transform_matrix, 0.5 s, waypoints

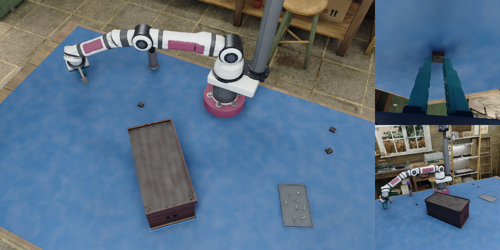R 121 -617 26, -35 -36 -86, 72 -69 0, 17. Camera 835 221 1068, -51 -24 -82, -42 91 0
matrix: 0.597 0.722 -0.349 0.121 0.623 -0.692 -0.365 -0.617 -0.505 0.000 -0.863 0.026; gripper: 0.017

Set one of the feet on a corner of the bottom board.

matrix: 0.194 0.959 -0.206 0.149 0.939 -0.243 -0.245 -0.530 -0.285 -0.146 -0.947 0.086; gripper: 0.000
